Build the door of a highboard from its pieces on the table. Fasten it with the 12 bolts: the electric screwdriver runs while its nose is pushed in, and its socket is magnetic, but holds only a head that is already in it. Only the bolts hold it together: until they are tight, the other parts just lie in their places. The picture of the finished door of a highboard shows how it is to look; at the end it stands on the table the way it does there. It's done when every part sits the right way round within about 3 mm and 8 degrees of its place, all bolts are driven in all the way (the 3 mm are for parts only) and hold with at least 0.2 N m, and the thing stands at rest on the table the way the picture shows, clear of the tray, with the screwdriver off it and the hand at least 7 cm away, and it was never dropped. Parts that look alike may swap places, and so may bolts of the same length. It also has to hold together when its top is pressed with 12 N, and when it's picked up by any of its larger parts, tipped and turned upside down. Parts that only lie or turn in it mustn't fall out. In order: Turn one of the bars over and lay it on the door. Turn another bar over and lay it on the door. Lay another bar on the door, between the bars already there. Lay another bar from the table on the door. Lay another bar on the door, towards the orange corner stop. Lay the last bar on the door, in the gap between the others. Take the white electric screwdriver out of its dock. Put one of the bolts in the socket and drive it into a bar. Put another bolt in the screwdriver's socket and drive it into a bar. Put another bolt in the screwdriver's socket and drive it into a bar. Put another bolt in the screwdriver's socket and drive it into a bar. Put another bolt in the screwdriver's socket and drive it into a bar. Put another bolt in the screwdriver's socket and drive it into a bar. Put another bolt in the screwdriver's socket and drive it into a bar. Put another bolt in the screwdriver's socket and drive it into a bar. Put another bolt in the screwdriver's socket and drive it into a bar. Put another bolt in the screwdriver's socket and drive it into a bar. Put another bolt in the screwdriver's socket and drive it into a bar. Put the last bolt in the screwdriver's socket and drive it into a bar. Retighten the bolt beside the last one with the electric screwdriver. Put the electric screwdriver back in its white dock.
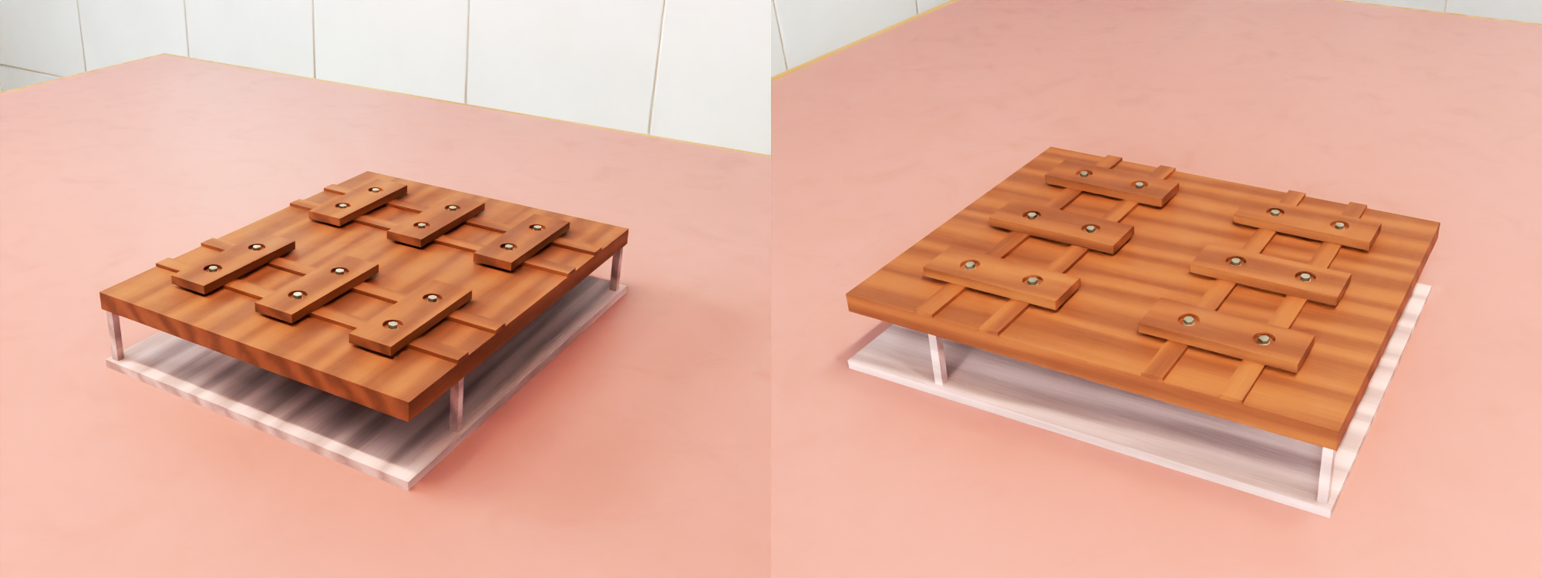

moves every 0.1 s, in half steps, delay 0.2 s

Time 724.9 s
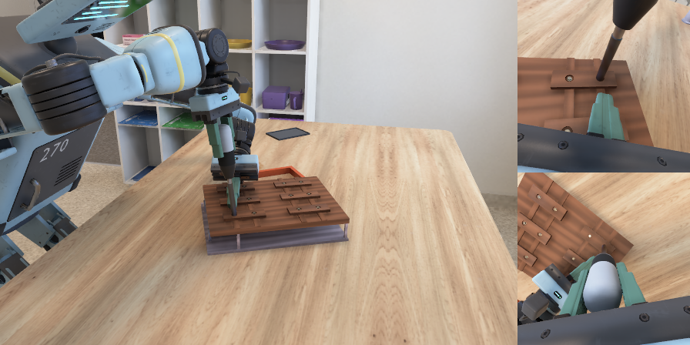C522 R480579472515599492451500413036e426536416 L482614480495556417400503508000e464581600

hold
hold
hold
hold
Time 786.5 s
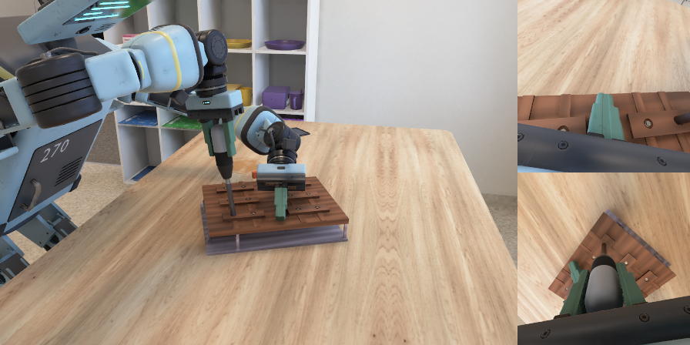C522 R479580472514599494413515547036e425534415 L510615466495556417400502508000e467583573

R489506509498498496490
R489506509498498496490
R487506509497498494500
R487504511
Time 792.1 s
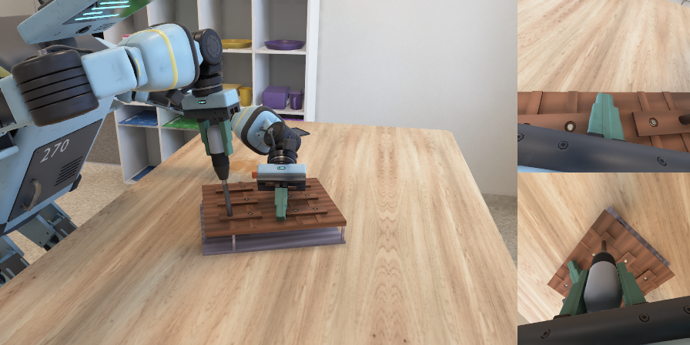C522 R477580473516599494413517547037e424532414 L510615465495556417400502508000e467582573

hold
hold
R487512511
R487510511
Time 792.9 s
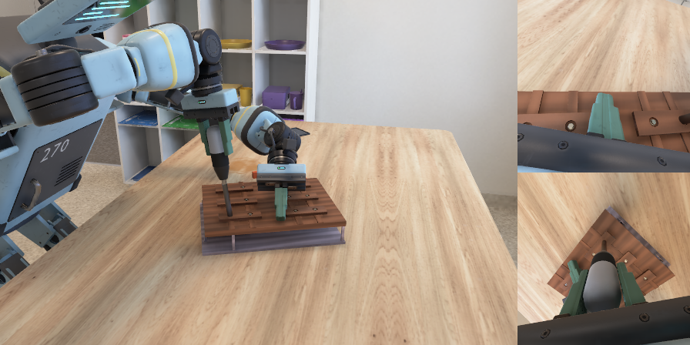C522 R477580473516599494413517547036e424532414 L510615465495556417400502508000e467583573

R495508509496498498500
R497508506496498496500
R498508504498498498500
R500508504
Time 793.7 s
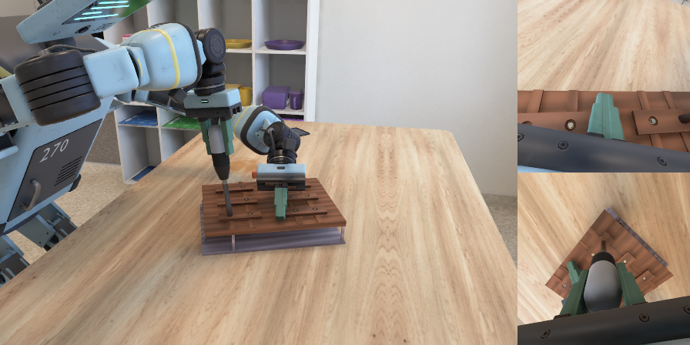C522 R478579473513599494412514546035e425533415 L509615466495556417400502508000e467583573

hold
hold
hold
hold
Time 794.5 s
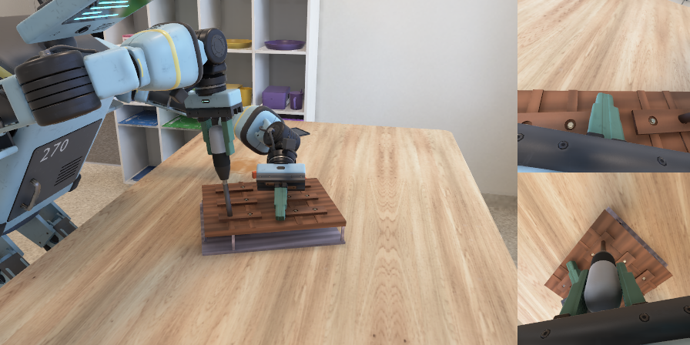C522 R478580473512599494412514546035e425533415 L509615466495556417400502508000e467583573

hold
R500508502500502498500
R502506502
R502508502
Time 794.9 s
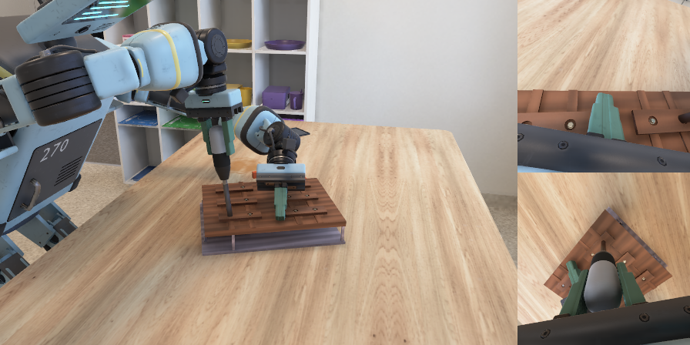C522 R478580473512599494412514545036e425533415 L509615466495556417400502508000e467583573

R502508502500502500500
R504508500
R504508500
hold
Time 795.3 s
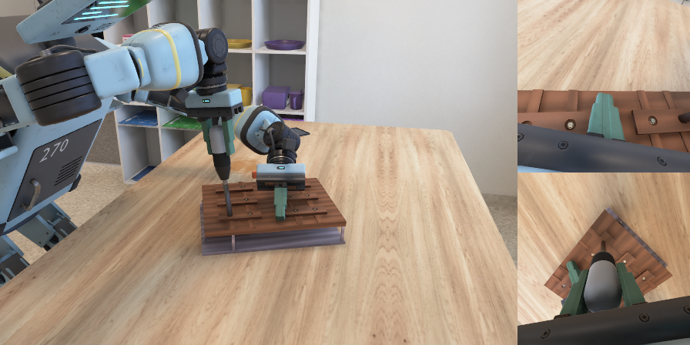C522 R478579473512599494412513546036e425533415 L509615466495556417400502508000e467583573

R506508499502502500500
hold
hold
hold
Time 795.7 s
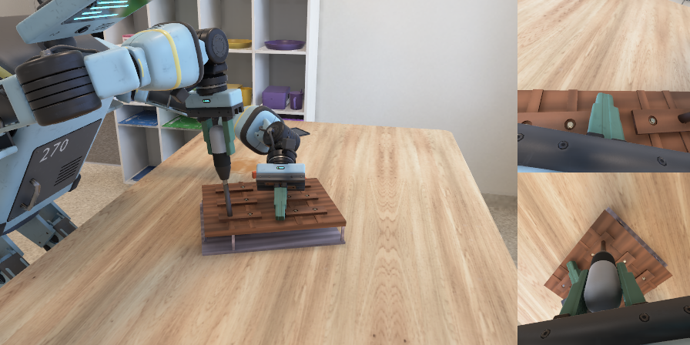C522 R478579473511599495412512546036e425533415 L509615466495556417400503508000e467583573

hold
hold
hold
hold
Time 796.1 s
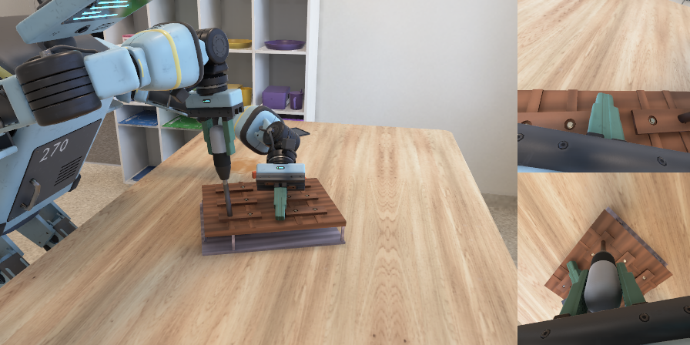C522 R478579473511599495412512546036e425533415 L509615466495556417400502508000e467583573

hold
hold
R504506500
hold
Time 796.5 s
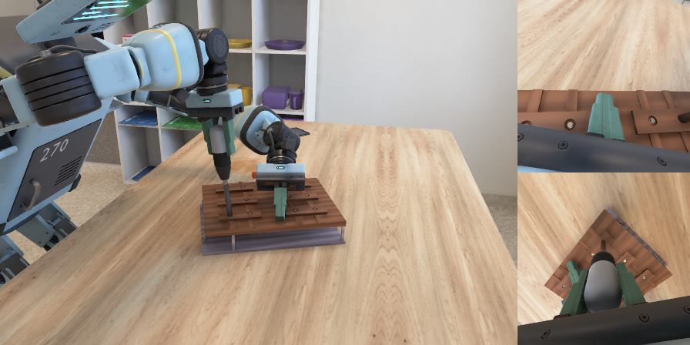C522 R478579473511599495412513546036e425533415 L509615466495556417400502508000e467583573

R504506500
R506504499500500502500
R504506500
R504506500
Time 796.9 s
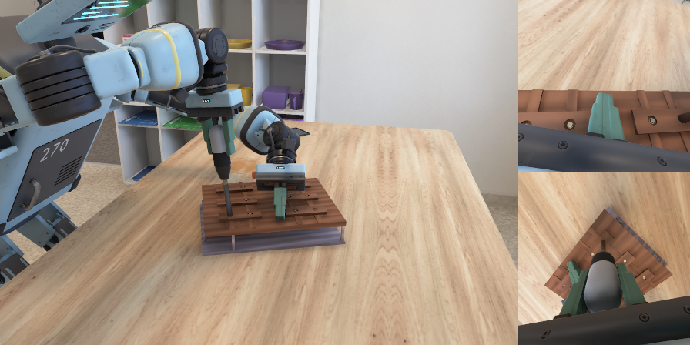C522 R478579473512599495412513546036e425533415 L509615466495556417400502508000e467583573

hold
hold
hold
hold
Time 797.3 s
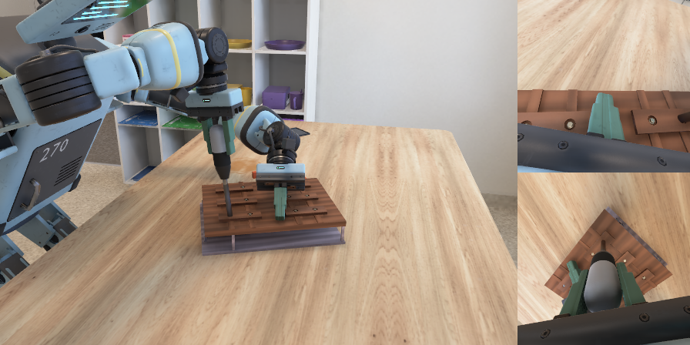C522 R478579473511599495412512546036e425533415 L509615466495556417400502508000e467583573

hold
hold
hold
hold
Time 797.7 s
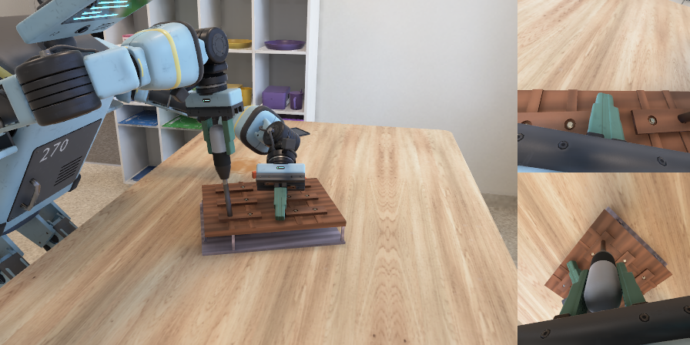C522 R478579473512599495412513546035e425533415 L509615466495556417400502508000e467583573

hold
hold
hold
hold
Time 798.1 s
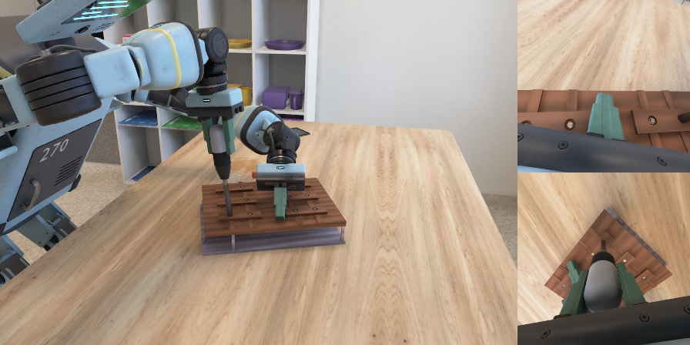C522 R478579473512599495412513546036e425533415 L509615466495556417400502508000e467583573

hold
hold
hold
hold
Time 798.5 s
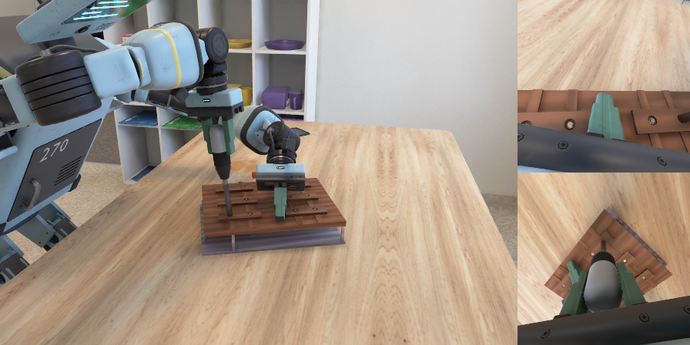C522 R478579473512599495412513546036e425533415 L509615466495556417400502508000e467583573

hold
hold
hold
hold
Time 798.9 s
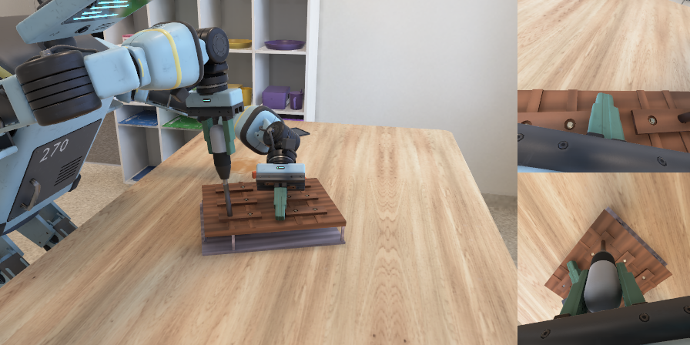C522 R478579473511599495412512546036e425533415 L509615466495556417400502508000e467583573

hold
hold
hold
hold
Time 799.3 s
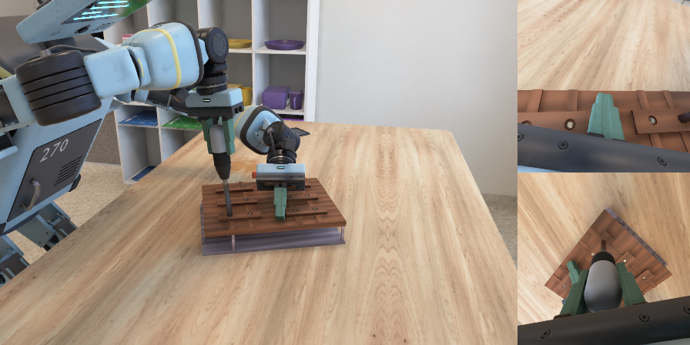C522 R478579473512599495412513546036e425533415 L509615466495556417400502508000e467583573

hold
hold
R504508500
R504506500
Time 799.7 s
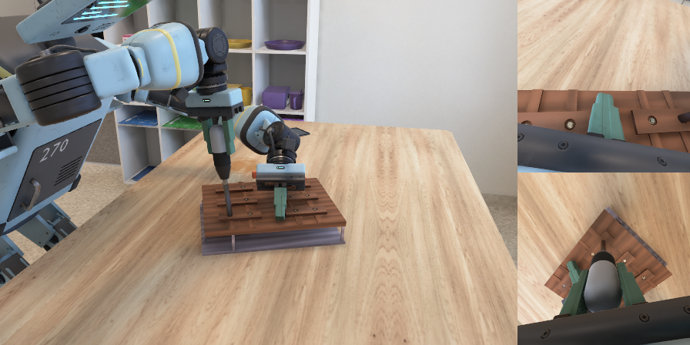C522 R478579473511599495412512546036e425533415 L509615466495556417400502508000e467583573

hold
hold
hold
hold
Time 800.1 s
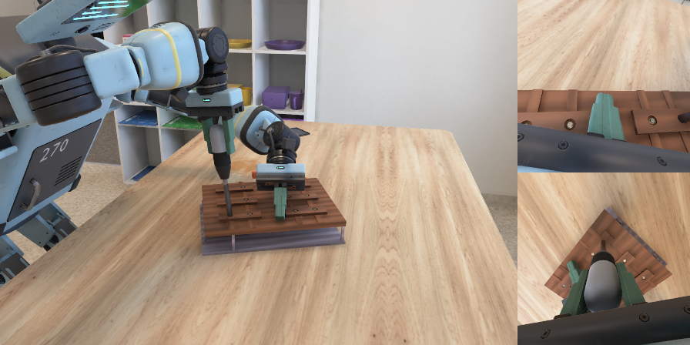C522 R478579473512599495412513546035e425533415 L509615466495556417400502508000e467583573

hold
hold
hold
hold
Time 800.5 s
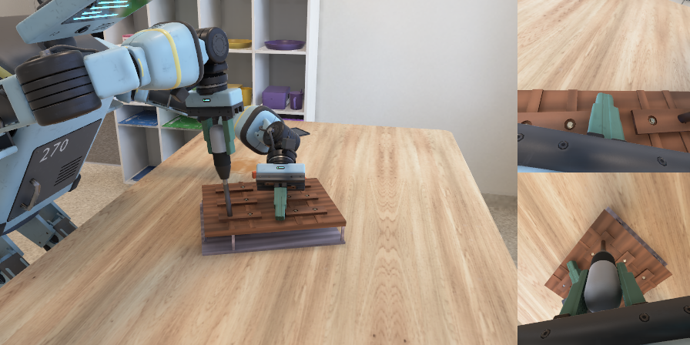C522 R478579473511599495412513546035e425533415 L509615466495556417400502508000e467583573

hold
hold
hold
hold
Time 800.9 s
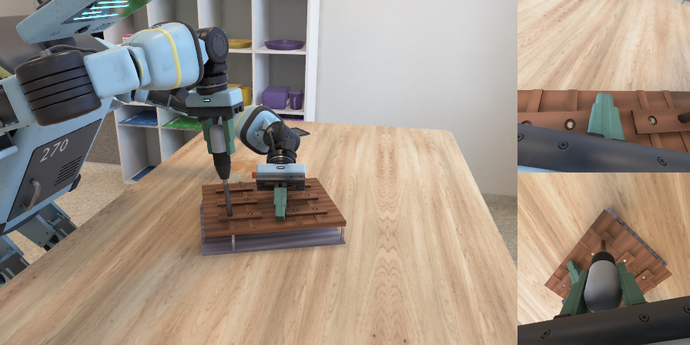C522 R478579473511599495412513546036e425533415 L509615466495556417400502508000e467583573

R504508500
R504506500
hold
hold
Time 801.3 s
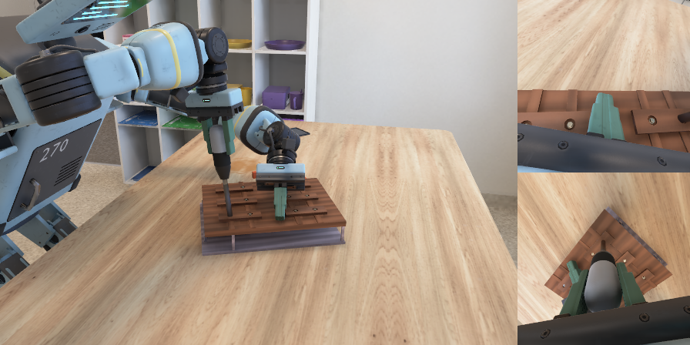C522 R478579473511599495412512546036e425533415 L509615466495556417400502508000e467583573

R504506500
hold
hold
hold
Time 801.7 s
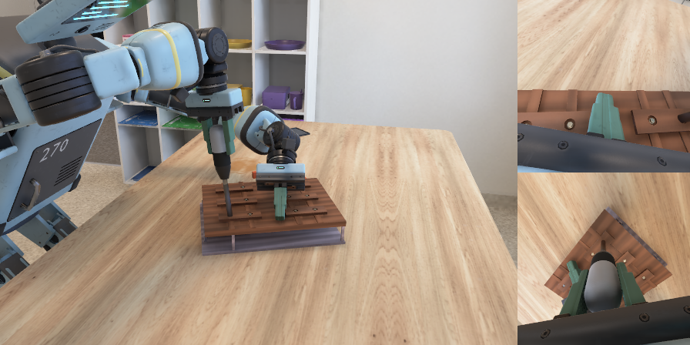C522 R478579473511599495412513546036e425533415 L509615466495556417400502508000e467583573

hold
hold
R504508500
R504508500500500500526
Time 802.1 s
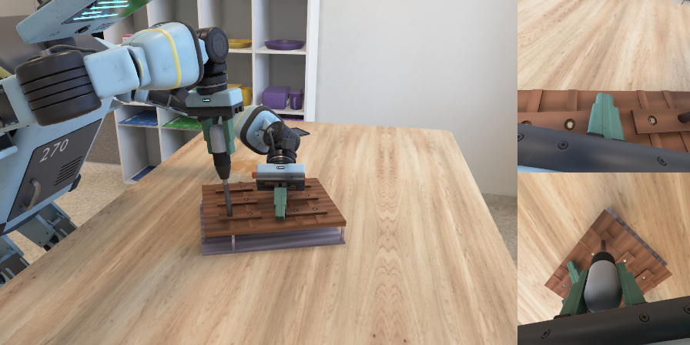C522 R478579473512599495412513546036e425533415 L509615466495556417400502508000e467583573

hold
hold
hold
hold
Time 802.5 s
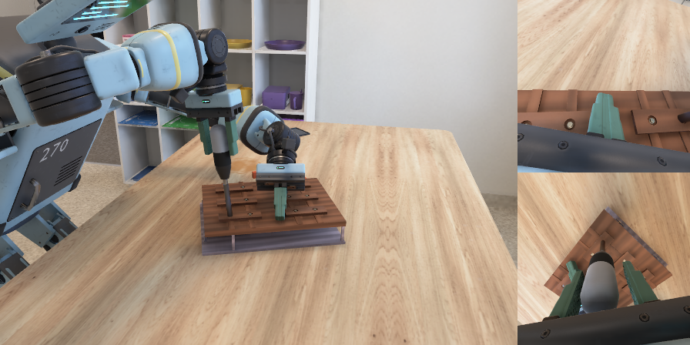C522 R478580473512599495412513546062e425533415 L509615466495556417400502508000e467583573

hold
hold
hold
hold
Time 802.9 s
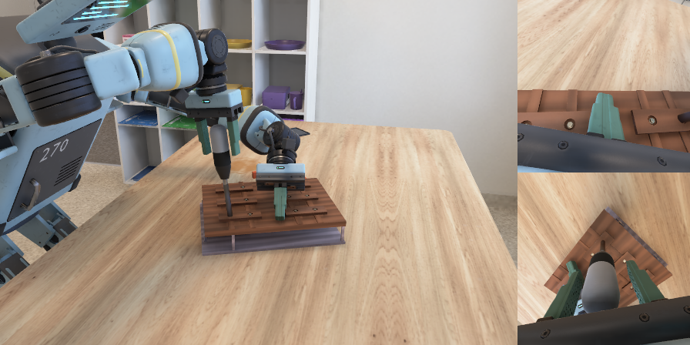C522 R478580473512599495412513546062e425533415 L509615466495556417400502508000e467583573

hold
hold
hold
hold
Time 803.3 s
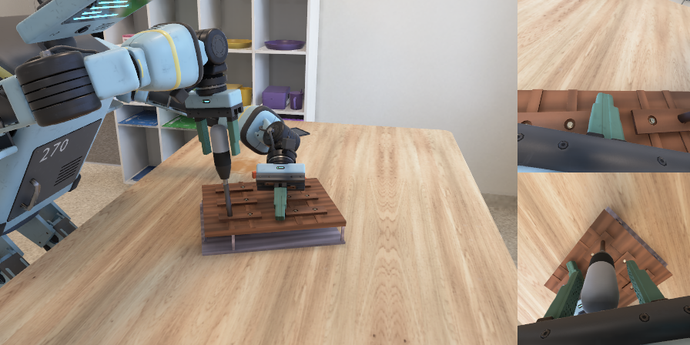C522 R478580473512599495412513546062e425533415 L509615466495556417400502508000e467583573

L496550504
L496542504
L498534504
L498522502
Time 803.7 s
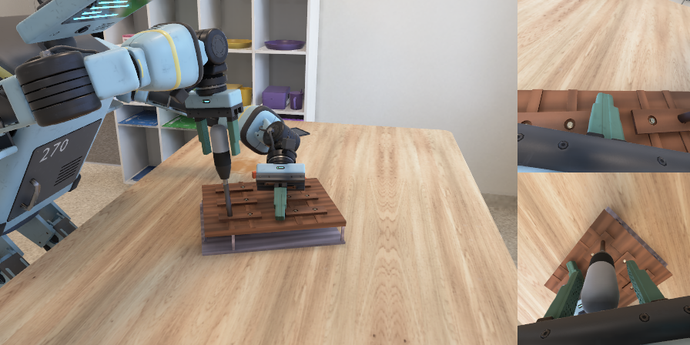C522 R478580473512599495412513546062e425533415 L509615466495556418400502508000e467582574

L498512502
L498498502
L500486502
L500472500
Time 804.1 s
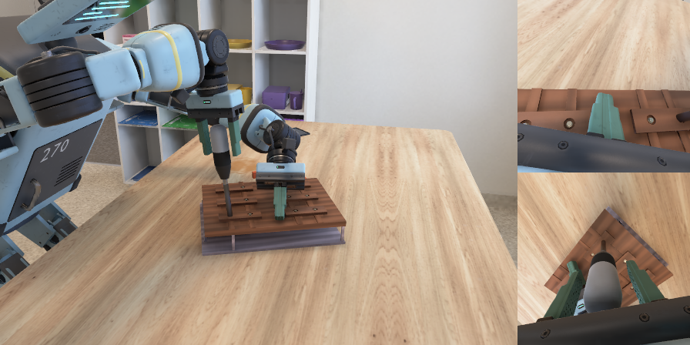C522 R479580473512599495412513546062e425533415 L509615466494559419400501508000e468581574

L494470501
L483476508
L469486515
L452494523
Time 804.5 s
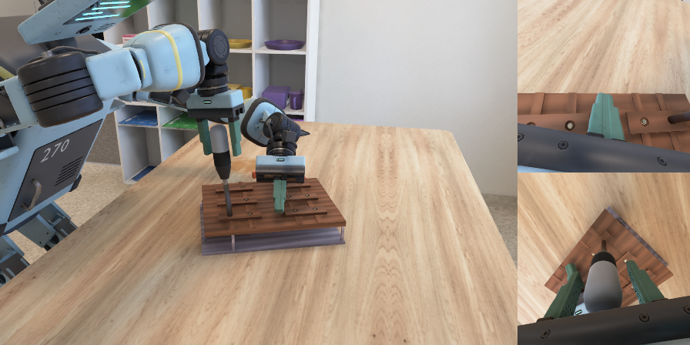C522 R479580473512599495412513546062e425533415 L508609467494560420400501508000e468577576

L443500528e500492556
L439502528
L439500528
L439500528
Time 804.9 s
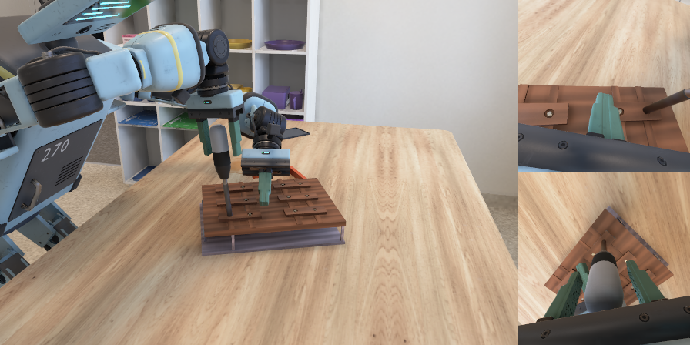C522 R479580473511599495412513546062e425533415 L497608472494560420400501508000e468576587

L440502526
L450504523
L464506518
L479514510
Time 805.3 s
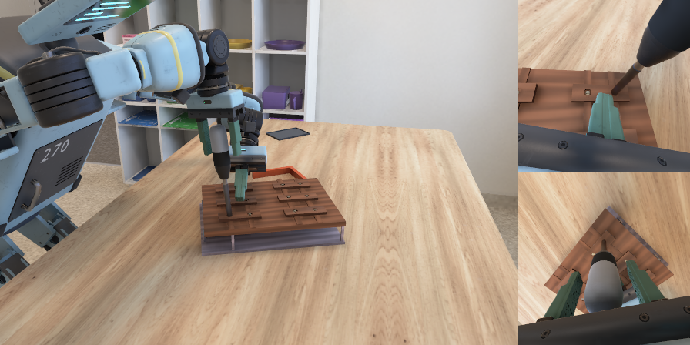C522 R479580473512599495412513546062e425533415 L484608478494560420400501508000e466575597

L490520503
L496520500
L500516500
L500514500
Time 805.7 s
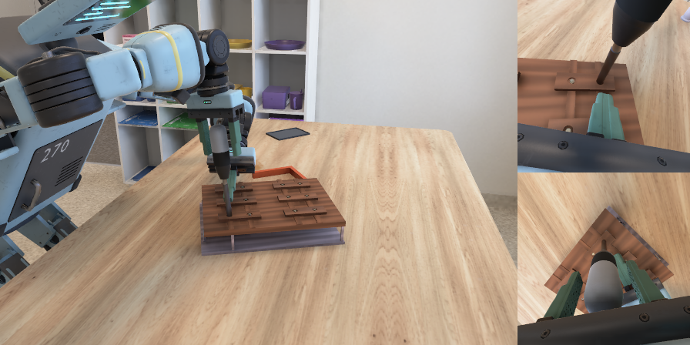C522 R479580473512599495412513546062e425533415 L480611480494560420400501508000e466577599

L500512500
L500510500
L500510500
L500512500
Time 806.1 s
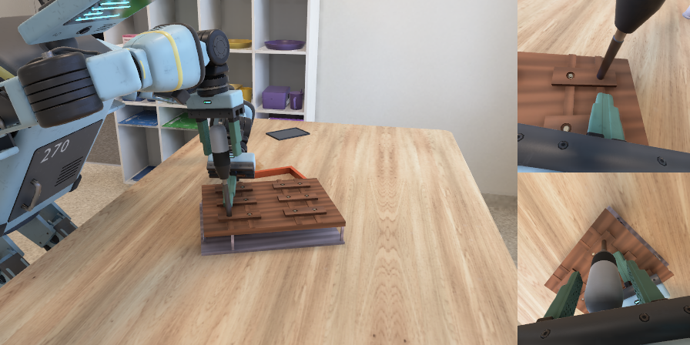C522 R479580473512599495412513546062e425533415 L480614480494560420400501508000e465578599

L500518500
L500526502
L500532502
L500540504
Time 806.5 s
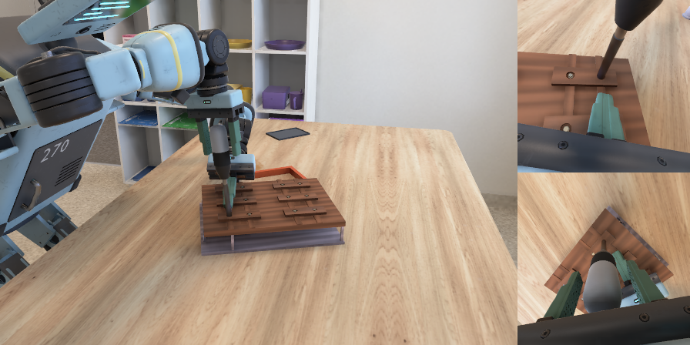C522 R479580473512599495412513546062e425533415 L480614479494559419400502508000e465579599

L500546504
L498554504
L498560504
hold
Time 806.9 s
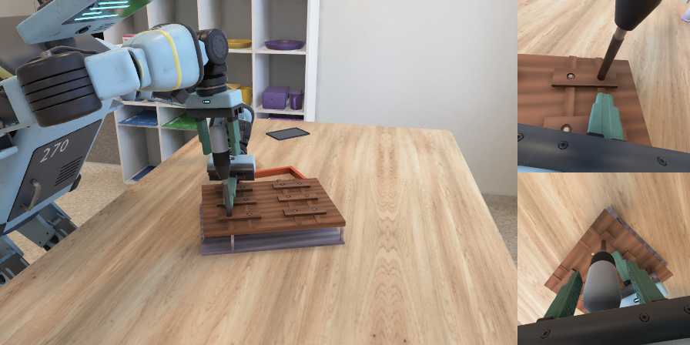C522 R478580473512599495412513546062e425533415 L480614479495556418400503508000e464580599

L499562506
hold
hold
hold
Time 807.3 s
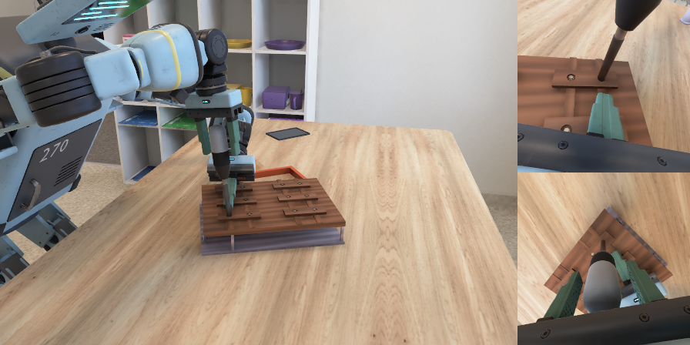C522 R478580473512599495412513546062e425533415 L480614479495555417400503508000e464581599

hold
hold
hold
hold
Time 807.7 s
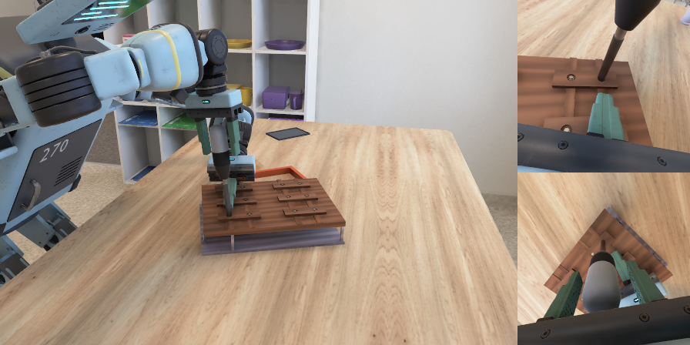C522 R478580473512599495412513546062e425533415 L480614479495555416400503508000e464581600

hold
hold
hold
hold
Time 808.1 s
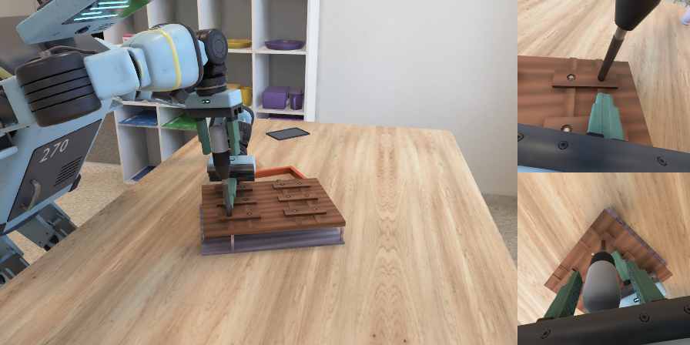C522 R478580473512599495412513546062e425533415 L480614479495555416400503508000e464581600

hold
hold
hold
hold
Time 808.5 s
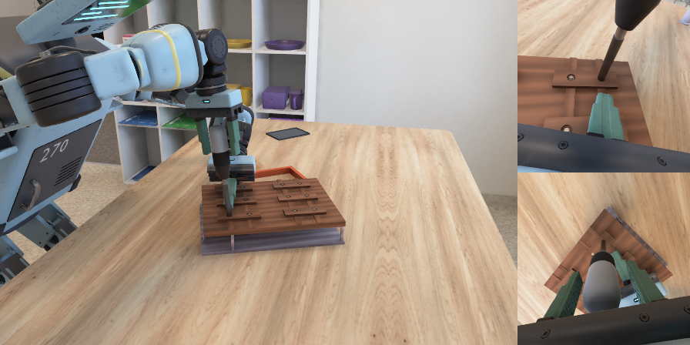C522 R478580473512599495412513546062e425533415 L480614479495555416400503508000e464581600

hold
hold
hold
hold
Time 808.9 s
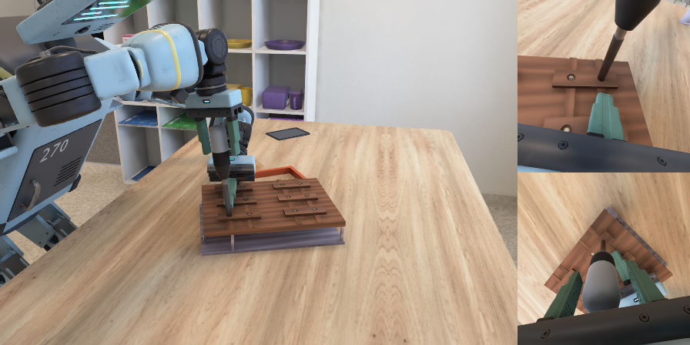C522 R478580473512599495412513546062e425533415 L480614479495555416400503508000e464581600

hold
R506504497500500502494
R505508493
R505512491
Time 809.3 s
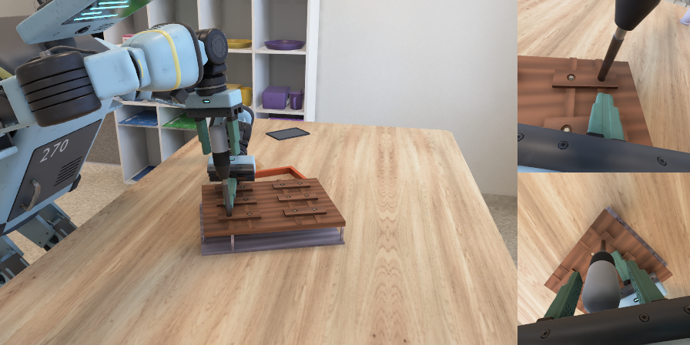C522 R478580473512599495412513546059e425533415 L480614479495555416400503508000e464581600

R505514491
R503514494498500502500
hold
hold
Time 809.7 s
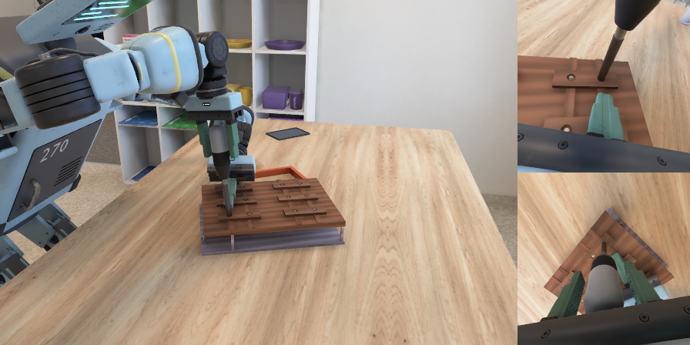C522 R478581471511599495412512546056e425534414 L480614479495555416400503508000e464581600

R506504497500500500460
R506504497500500500460
R506502497502500500460
R506502497502500502462
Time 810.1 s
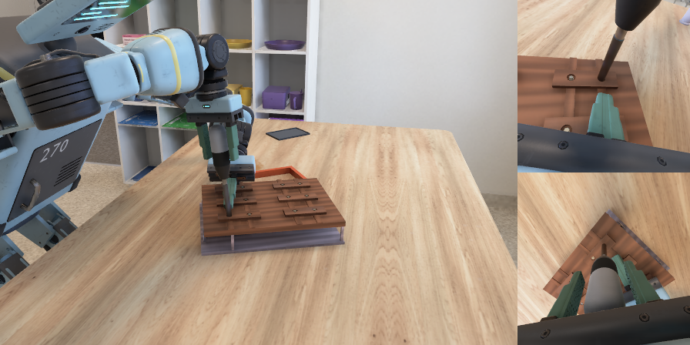C522 R478582471511599494412512546045e425534414 L480614479495555416400503508000e464581600

R506502497500500500500
hold
hold
hold
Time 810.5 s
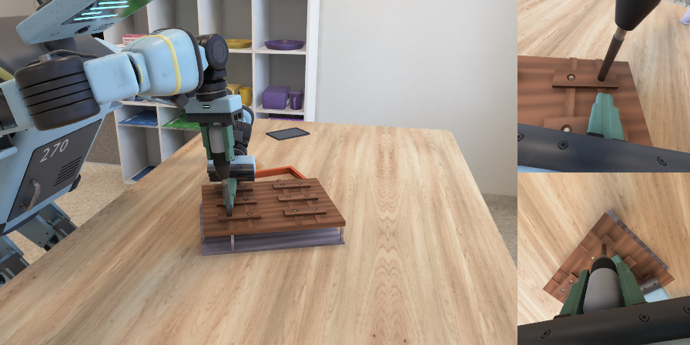C522 R478582471511599494412512546036e425535414 L480614479495555416400503508000e464581600

hold
hold
hold
hold
